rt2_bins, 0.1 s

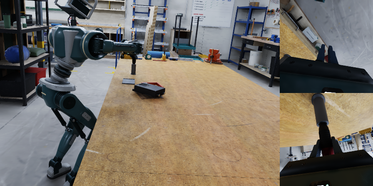R 653 36 148, 77 14 -62, -18 98 0, 33. L 439 270 140, 0 0 -100, -1 100 0, 12. Base. Camera -898 -1514 511, 69 65 -30, 70 -71 6

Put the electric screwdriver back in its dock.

0 128 128 127 128 128 128 255 128 128 128 128 128 128 228 128 128 128
